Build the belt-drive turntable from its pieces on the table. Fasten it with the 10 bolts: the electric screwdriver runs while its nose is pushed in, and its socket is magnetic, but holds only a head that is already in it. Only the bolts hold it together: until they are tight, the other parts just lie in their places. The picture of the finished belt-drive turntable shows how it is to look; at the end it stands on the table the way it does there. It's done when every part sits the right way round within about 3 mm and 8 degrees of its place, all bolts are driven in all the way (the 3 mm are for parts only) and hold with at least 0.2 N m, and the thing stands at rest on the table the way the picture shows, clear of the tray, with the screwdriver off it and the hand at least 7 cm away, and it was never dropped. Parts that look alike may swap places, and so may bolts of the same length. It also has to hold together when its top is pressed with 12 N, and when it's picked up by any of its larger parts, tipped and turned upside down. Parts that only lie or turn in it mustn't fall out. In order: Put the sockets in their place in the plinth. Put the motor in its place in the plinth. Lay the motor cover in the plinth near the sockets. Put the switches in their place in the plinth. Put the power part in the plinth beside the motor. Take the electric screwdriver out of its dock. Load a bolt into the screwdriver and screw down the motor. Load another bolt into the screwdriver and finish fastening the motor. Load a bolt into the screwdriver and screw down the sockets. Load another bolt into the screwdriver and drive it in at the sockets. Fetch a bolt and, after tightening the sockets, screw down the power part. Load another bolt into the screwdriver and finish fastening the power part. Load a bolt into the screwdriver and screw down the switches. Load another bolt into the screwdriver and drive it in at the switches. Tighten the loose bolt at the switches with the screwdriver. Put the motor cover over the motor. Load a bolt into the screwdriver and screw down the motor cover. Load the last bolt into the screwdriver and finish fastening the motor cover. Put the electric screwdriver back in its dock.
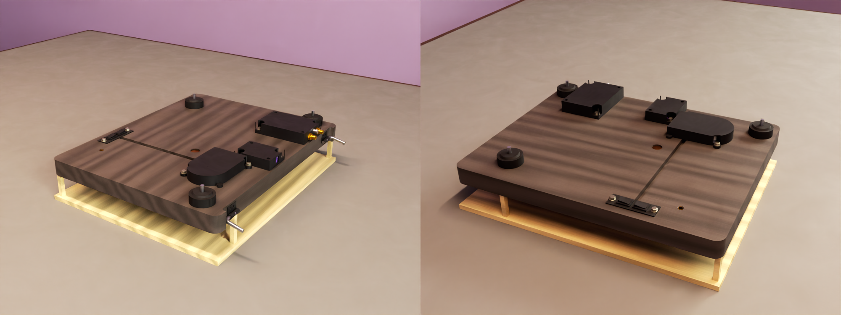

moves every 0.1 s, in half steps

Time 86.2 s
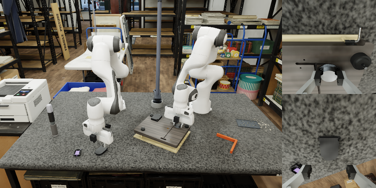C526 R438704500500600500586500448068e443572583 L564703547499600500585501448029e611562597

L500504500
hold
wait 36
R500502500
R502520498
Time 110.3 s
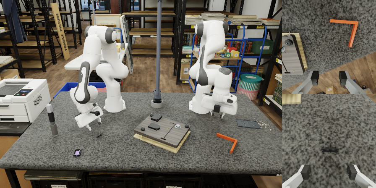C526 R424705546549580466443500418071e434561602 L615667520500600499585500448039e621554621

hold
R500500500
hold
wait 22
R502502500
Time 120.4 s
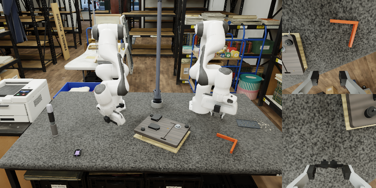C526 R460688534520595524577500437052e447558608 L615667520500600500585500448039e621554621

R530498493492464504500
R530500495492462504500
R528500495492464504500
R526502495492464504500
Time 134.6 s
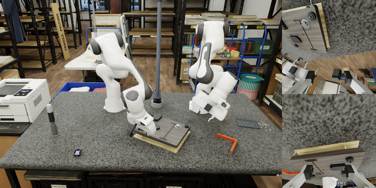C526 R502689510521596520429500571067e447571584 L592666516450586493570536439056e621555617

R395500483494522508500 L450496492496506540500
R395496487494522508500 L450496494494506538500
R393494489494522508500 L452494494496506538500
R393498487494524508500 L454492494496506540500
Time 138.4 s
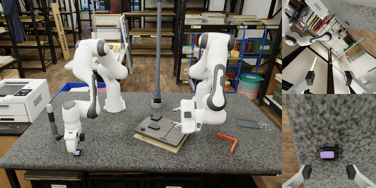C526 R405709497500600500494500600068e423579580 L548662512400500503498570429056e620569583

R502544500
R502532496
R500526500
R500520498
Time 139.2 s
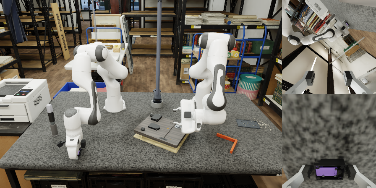C526 R405719497500600500494500600068e421585575 L548662512400500503498570429056e620569583

R500500500500500500460
R500500500500500500460
R500500500500500500460
R500500500500500500460
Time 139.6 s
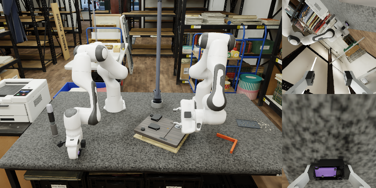C526 R405719497500600500494500600049e421585575 L548662512400499503498570429056e620569583

R500500500500500500490
R500500500500500500490
R500500500500500500490
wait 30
R500496500
R500478500
R500454500
R500430500
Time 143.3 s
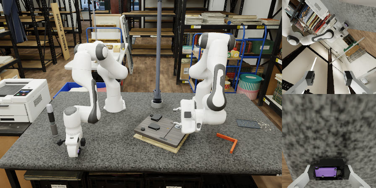C526 R405714497500600500494500600049e422582577 L548662512400499503498571429056e620569583

R506416502502504502500
R522412503508514506500
R538422504512524509500
R546442506517530513500
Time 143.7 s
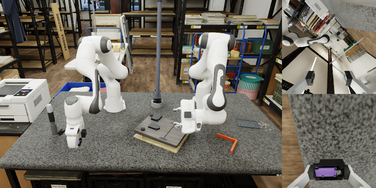C526 R408699497498600503501497600049e428573585 L548662512400499503498570429056e620569583

R549458510519532515500 L500500500
R553468512519532513500
R553470510519532511500
R553474510519532511500
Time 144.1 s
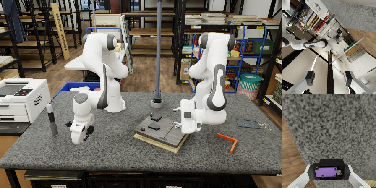C526 R419690499490598518528485595049e435570587 L548662512400499503498570429056e620569583

R554476507520532509500
R558480507520532507500
R558484507522532507500
R560486507522532505500
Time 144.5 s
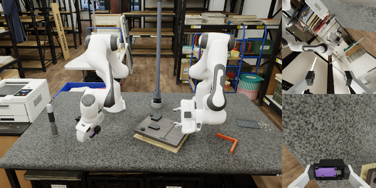C526 R429686501490594532548476584049e440571584 L548662512400500503498570429056e620569583

R558486507522532503500
R558488507522532503500
R557488509522532501500
R559488509522532499500
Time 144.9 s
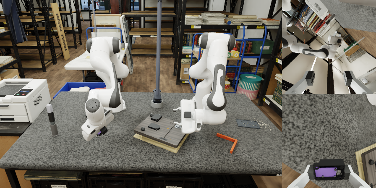C526 R442683503497588548567466566049e442575580 L548662512400500503498570429056e620569583

R556486507522532499500
R560486507522532497500
R562486509522532495500
R562488509520532495500
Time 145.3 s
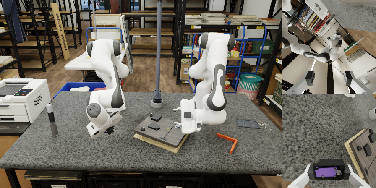C526 R456679505513578561581456540049e443578576 L548662512400500503498570429056e620569583

R562490509520532493500
R560490507520532491500
R558490507520532489500
R558486505520532489500
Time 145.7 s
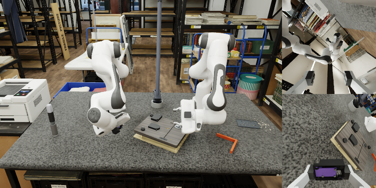C526 R469677507531568567585448514049e444581574 L548662512400500503498570429056e620569583

R558486503520534489500
R560486503517534487500
R560486505515534485500
R560486507515534485500
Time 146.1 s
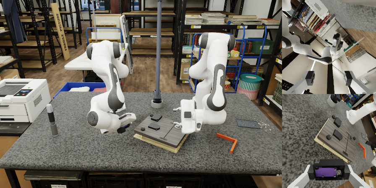C526 R481674508552556565580442486049e443581574 L548662512400499503498570429056e620569583

R556486507515534485500
R556486507513534483500
R558488507513534483500
R558488505511534483500
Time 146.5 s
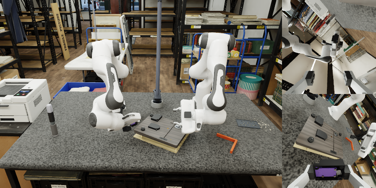C526 R494671510571542556567436462049e443578576 L548662512400499503498570429056e620569583

R556486505509534482500
R556484503509534482500
R556484503509534482500
R556486503507534480500
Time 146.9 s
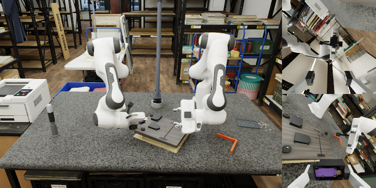C526 R506668511587528540547433443049e443575580 L548662512400499503498570429056e620569583

R556486503505534480500
R556488503505534482500
R556486503505536482500
R560488503503534480500
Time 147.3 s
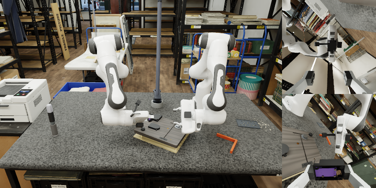C526 R517665511597515521525430433049e445572583 L548662512400499503498570429056e620569583

R566488501501532480500
R574488501501528484500
R576490502500522490500e530498505
R562496501500512494500
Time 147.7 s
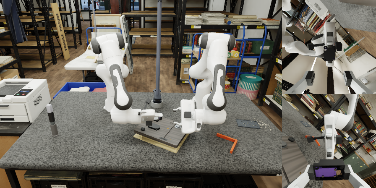C526 R533662512600501499500430429049e449571584 L548662512400499503498570429056e620569583

R542502500
R518506499
R508502502
hold
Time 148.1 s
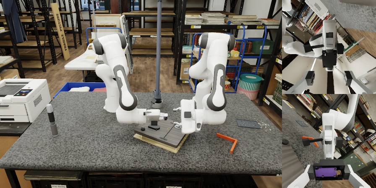C526 R539662512600499497498430429049e451572583 L548662512400500503498570429056e620569583

hold
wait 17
L494500500
L476500499502498502500
L460500498
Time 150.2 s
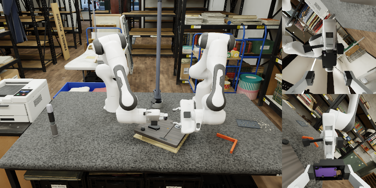C526 R539662512600500497498430429049e451572583 L546662512400499503498571429056e620569583

L460502498
L468502500
L474500501
L478500503
